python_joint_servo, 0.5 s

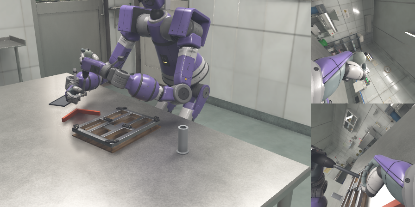R joints 42 24 -10 87 106 -54 10, 524 -74 106, -16 99 -6, 99 15 -6, 0, tips 17 39 106, 19 52 107, 7 43 70, -10 41 63. L joints 54 14 -27 101 115 -34 21, 498 -74 313, -31 -89 34, -95 28 -13, 0, tips 35 -65 102, 20 -39 66, 6 -38 66, -10 -36 60. Torso joints 385. Base. Camera 1364 1209 636, -67 -65 -35, -69 72 -1
right.servo_j([0.728, 0.413, -0.183, 1.515, 1.844, -0.949, 0.181])
right.gripper.move(0.000)
right.move_thumb(0.017, 0.039, 0.106)
right.move_index(0.019, 0.052, 0.107)
right.move_middle(0.007, 0.043, 0.070)
right.move_ring(-0.010, 0.041, 0.063)
left.servo_j([0.943, 0.253, -0.479, 1.770, 2.015, -0.598, 0.368])
left.gripper.move(0.000)
left.move_thumb(0.035, -0.065, 0.102)
left.move_index(0.020, -0.039, 0.066)
left.move_middle(0.006, -0.038, 0.066)
left.move_ring(-0.010, -0.036, 0.060)
torso.move(0.385)
base.move(0.000, 0.000, 0.000)

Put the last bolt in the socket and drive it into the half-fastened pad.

right.servo_j([0.706, 0.411, -0.175, 1.558, 1.824, -0.909, 0.197])
right.move_thumb(0.018, 0.040, 0.106)
right.move_middle(0.007, 0.043, 0.071)
left.servo_j([0.945, 0.256, -0.481, 1.772, 2.012, -0.597, 0.371])
left.move_thumb(0.035, -0.066, 0.102)
left.move_index(0.021, -0.047, 0.058)
left.move_middle(0.005, -0.047, 0.059)
left.move_ring(-0.011, -0.044, 0.054)
